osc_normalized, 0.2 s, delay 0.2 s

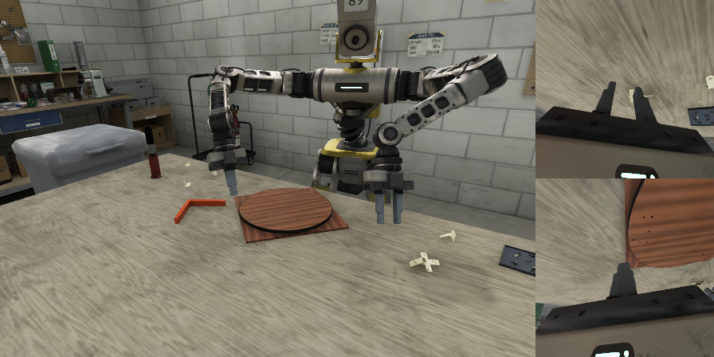R 564 -242 98, 31 34 -89, -73 68 0, 0. L 547 193 82, 40 15 -91, -51 86 -8, 32. Base. Camera 1301 225 481, -84 -40 -37, -42 91 -4

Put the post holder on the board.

[0.000, 0.000, 0.000, 0.000, 0.000, 0.000, 1.00, 0.097, 0.165, -0.012, -0.045, -0.145, 0.142, 0.33, 0.000, 0.000, 0.000]
